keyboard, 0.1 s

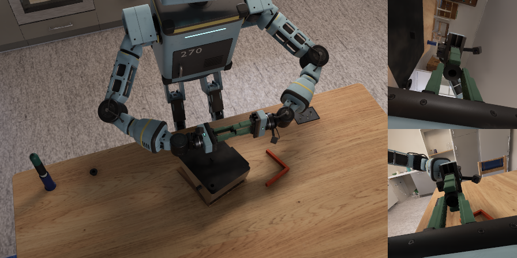R 112 1300 1009, 95 1 30, 30 0 -95, 22. L 132 1301 1015, -95 0 -30, 0 -100 0, 32. Base. Camera 2300, -2 79 62, 100 2 0

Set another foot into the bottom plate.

R> f1 z26 L> x32
